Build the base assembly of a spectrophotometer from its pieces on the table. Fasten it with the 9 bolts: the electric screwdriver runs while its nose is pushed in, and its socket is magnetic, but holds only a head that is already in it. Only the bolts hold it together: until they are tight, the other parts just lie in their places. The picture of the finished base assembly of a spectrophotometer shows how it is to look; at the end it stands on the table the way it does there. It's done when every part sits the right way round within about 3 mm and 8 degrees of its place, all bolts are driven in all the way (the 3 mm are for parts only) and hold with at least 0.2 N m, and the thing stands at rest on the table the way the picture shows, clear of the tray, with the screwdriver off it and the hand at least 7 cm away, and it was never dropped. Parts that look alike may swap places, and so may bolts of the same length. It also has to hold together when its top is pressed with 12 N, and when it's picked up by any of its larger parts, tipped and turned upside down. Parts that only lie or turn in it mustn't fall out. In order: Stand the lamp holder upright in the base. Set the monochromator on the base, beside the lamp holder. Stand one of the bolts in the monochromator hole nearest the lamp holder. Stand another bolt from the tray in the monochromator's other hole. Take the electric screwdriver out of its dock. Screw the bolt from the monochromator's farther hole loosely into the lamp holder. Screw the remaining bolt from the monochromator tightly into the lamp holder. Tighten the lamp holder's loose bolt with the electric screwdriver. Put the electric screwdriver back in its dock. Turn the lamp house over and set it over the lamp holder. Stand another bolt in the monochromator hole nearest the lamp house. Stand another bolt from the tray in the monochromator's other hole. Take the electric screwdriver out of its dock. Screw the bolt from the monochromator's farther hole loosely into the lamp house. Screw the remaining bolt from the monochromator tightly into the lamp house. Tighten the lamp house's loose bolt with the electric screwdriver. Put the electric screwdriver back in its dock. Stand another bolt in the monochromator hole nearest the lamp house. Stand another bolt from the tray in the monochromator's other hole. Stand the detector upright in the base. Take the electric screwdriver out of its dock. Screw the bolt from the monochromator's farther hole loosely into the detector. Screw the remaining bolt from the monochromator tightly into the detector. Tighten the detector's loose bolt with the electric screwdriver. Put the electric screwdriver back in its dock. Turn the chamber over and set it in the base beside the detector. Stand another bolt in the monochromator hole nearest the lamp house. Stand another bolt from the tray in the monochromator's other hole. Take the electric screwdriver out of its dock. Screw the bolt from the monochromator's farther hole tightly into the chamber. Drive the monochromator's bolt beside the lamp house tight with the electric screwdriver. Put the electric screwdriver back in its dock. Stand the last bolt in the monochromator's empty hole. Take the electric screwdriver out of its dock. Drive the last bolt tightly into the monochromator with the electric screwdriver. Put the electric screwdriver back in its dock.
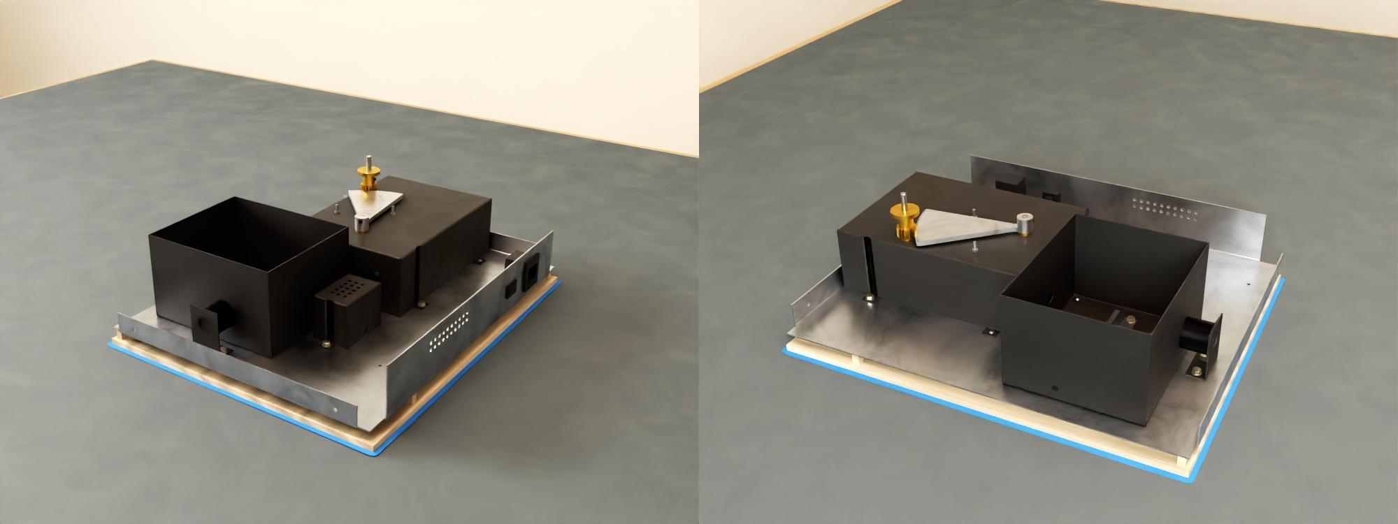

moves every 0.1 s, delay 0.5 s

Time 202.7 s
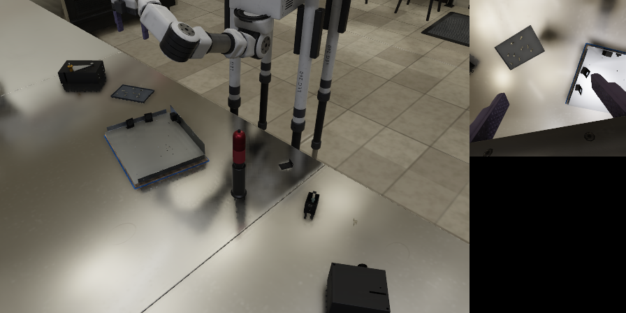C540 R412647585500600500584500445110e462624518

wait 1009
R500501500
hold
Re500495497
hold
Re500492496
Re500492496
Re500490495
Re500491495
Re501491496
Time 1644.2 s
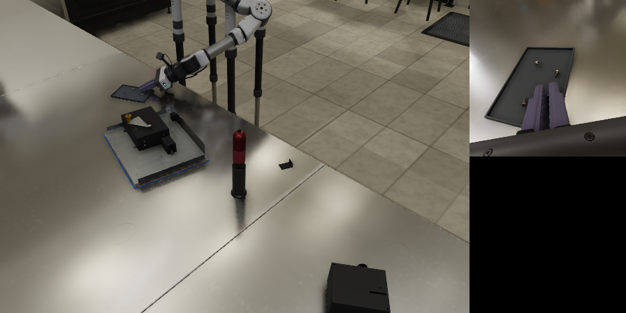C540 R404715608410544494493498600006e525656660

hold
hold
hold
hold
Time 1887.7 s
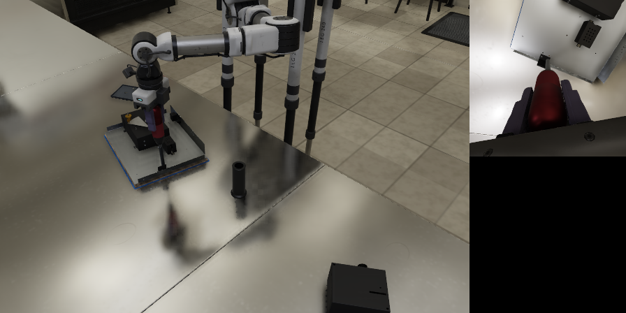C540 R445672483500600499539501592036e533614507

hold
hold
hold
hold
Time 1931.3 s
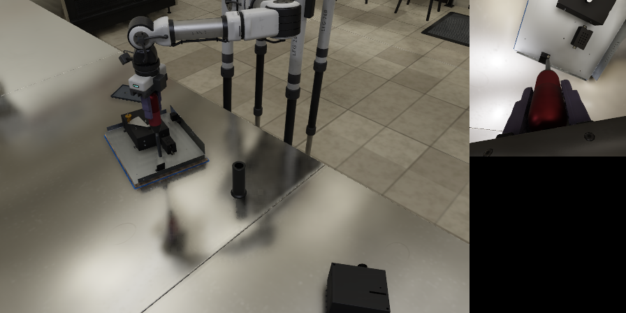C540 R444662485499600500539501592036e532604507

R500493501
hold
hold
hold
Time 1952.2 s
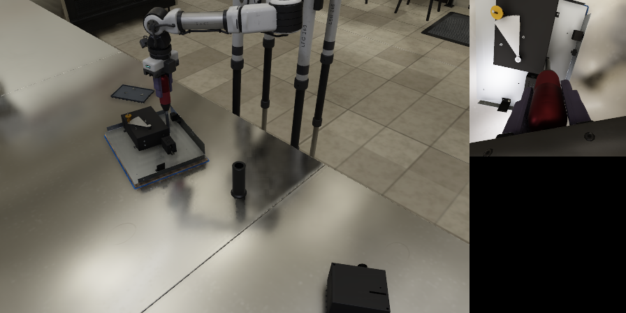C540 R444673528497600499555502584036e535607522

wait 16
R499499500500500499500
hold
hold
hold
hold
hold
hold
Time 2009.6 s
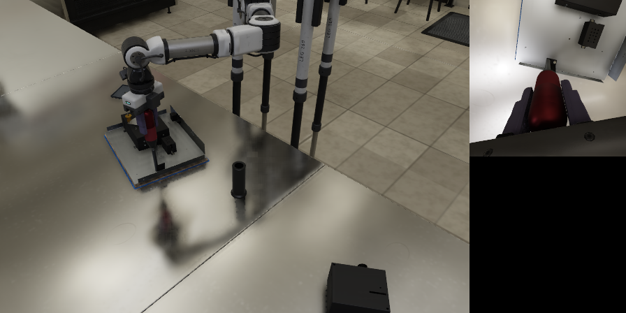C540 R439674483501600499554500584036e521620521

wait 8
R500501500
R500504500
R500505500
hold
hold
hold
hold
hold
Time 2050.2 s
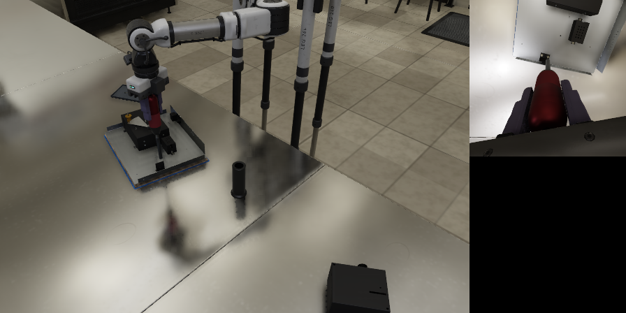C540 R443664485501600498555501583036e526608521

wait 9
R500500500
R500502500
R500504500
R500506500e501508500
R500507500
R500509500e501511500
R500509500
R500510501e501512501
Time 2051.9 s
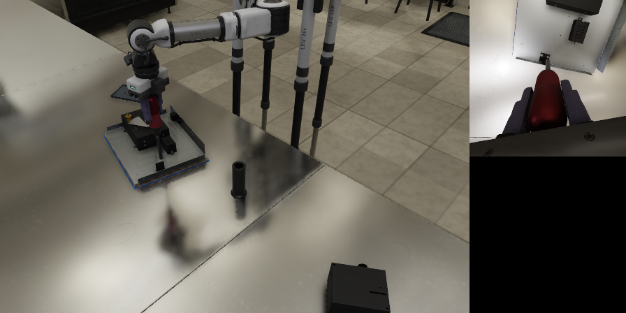C540 R443665485501600498555501584036e527608521

R500509500
R500509500e501511501
R500506500
R500506501
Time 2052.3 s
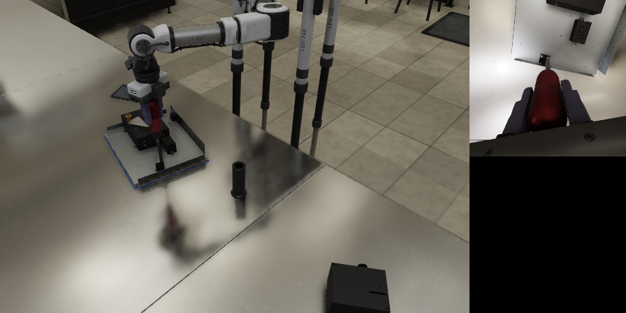C540 R443669485501600498555501584036e527612521

R500499500
hold
hold
hold
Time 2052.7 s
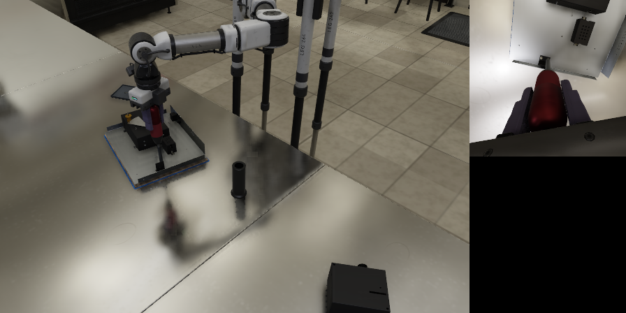C540 R443673485500600498555501584036e527617521

hold
hold
hold
hold
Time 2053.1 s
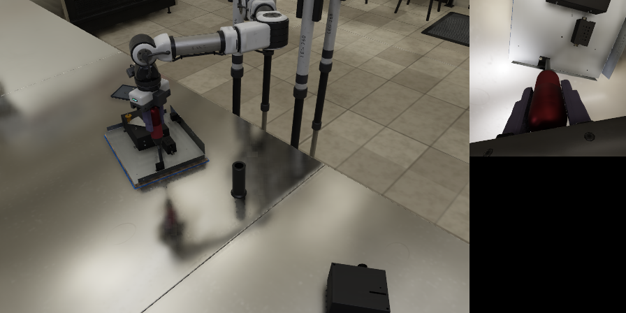C540 R443674485501600498555501584036e527618521

hold
hold
hold
hold
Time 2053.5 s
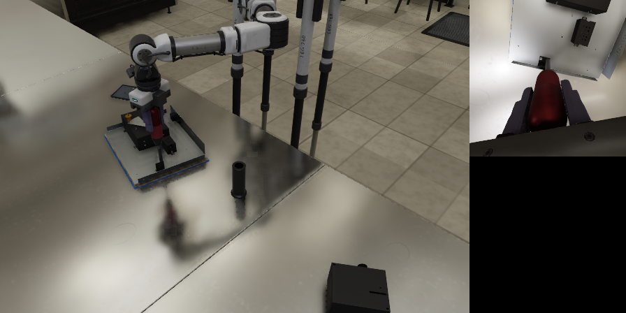C540 R443674485501600498555501584036e527618521

hold
hold
hold
hold
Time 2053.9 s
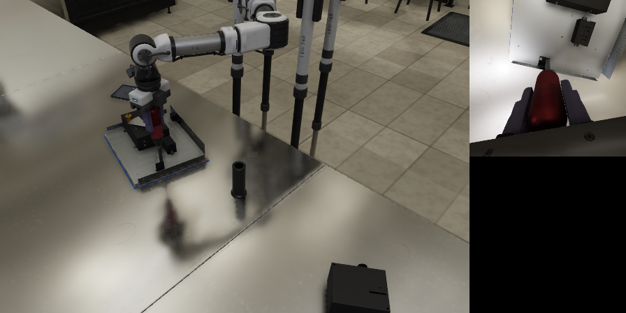C540 R443674485501600498555501584036e527618521

hold
hold
hold
hold
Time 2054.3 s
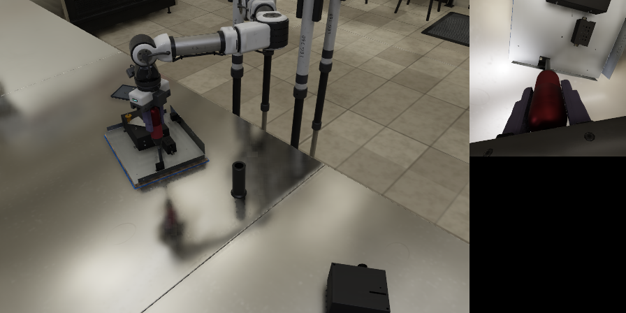C540 R443674485501600498555501584036e527618521

hold
hold
hold
hold
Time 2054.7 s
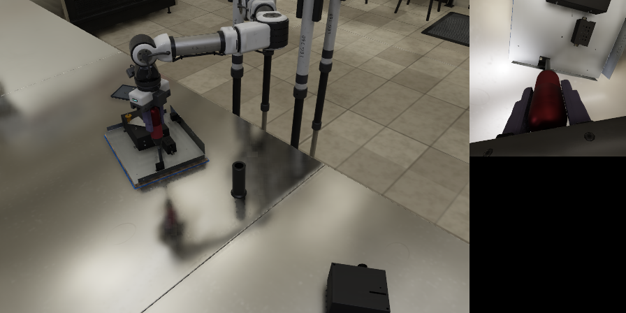C540 R443674485501600498555501584036e527618521

hold
hold
hold
hold
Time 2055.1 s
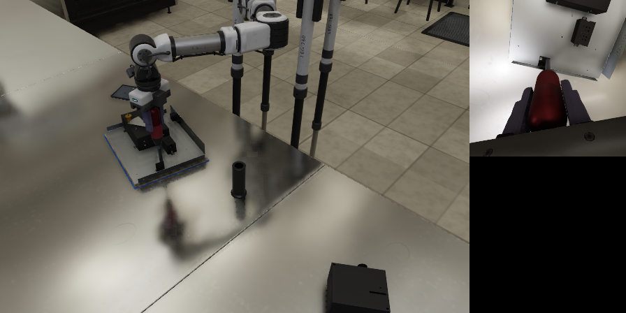C540 R443674485501600498555501584036e527618521

hold
R500501500
R500503500
R500505500
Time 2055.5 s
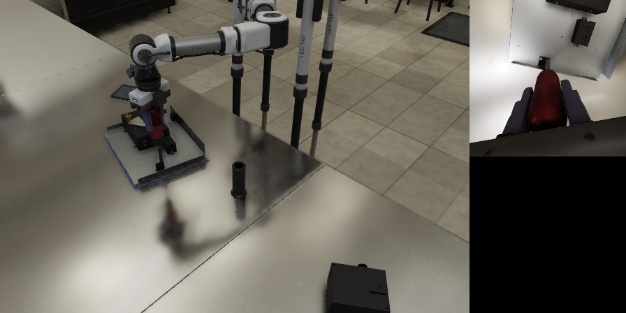C540 R443674485501600498555501584036e527618521

R500505500
hold
hold
hold
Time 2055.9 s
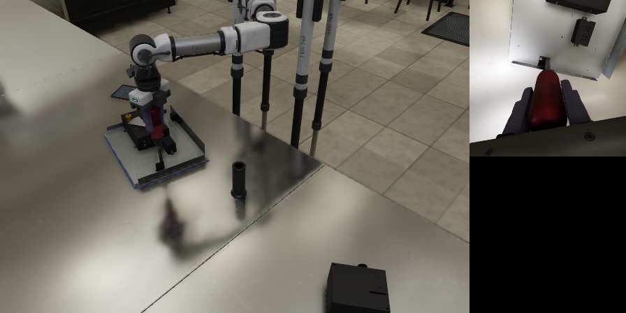C540 R443674485501600498555501584036e527618521

hold
hold
hold
hold
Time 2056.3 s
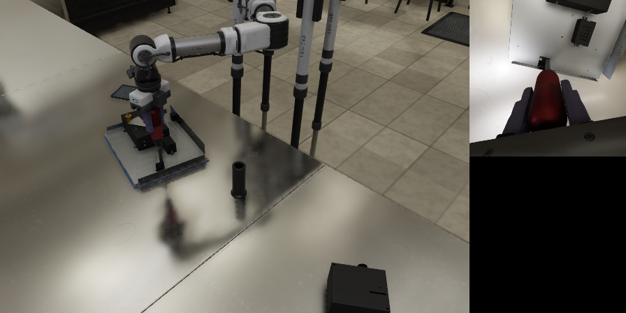C540 R443675485501600498555501584036e527618521

hold
hold
hold
hold
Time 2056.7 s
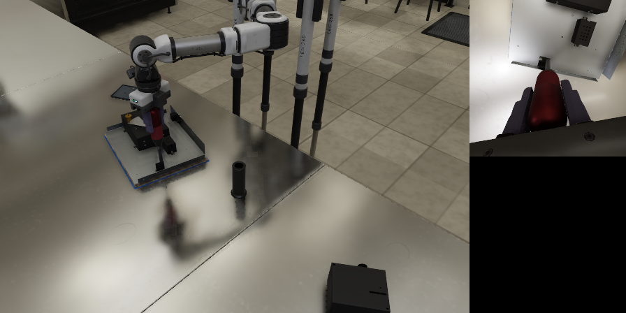C540 R443675485501600498555501584036e527618521

hold
hold
hold
hold
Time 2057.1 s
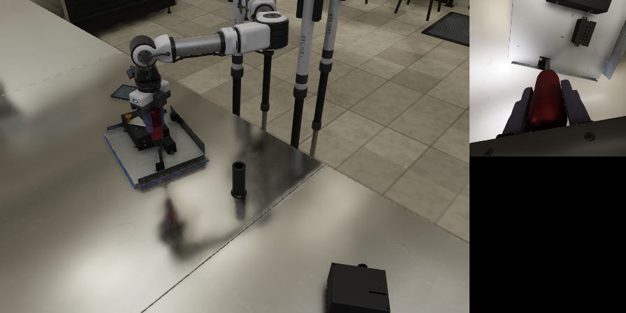C540 R443675485501600498555501584036e527618521

hold
hold
hold
hold
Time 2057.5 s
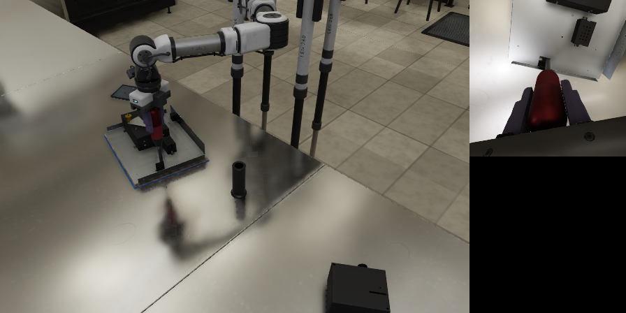C540 R443675485501600498555501584036e527618521

hold
hold
hold
hold
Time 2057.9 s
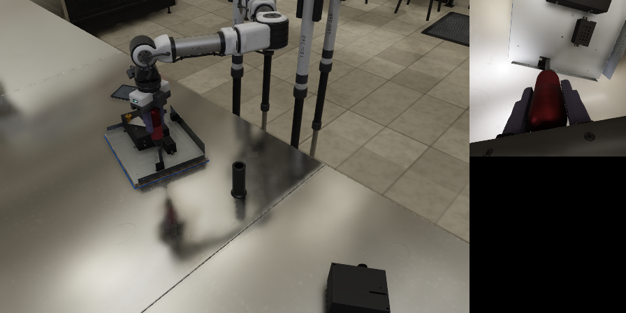C540 R443675485501600498555501584036e527618521

hold
hold
hold
hold
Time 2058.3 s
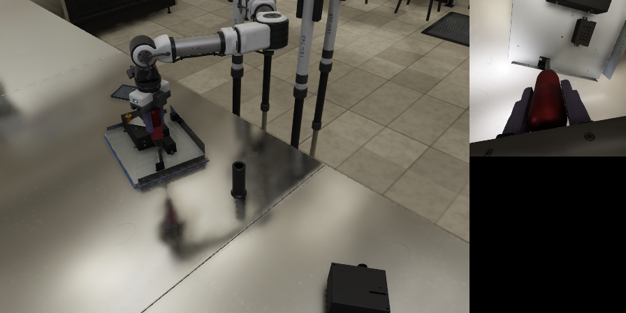C540 R443675485501600498555501584036e527618521

hold
hold
hold
hold
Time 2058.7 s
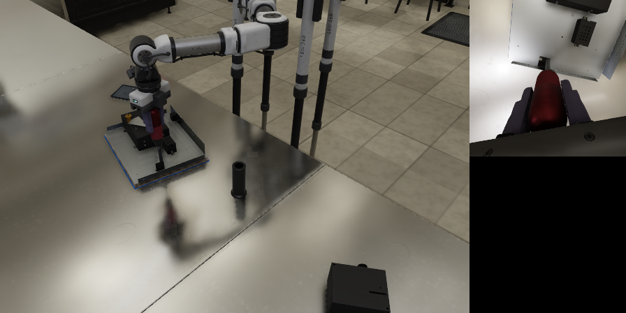C540 R443675485501600498555501584036e527618521

hold
hold
hold
R500503500
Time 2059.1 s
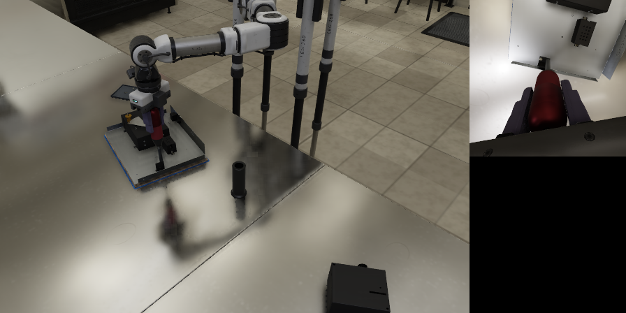C540 R443675485501600498555501584036e527618521

hold
hold
hold
R500504500
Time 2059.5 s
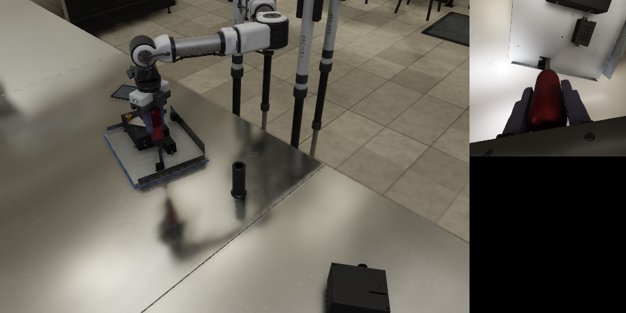C540 R443675485501600498555501584036e527618521

hold
hold
hold
R500504500
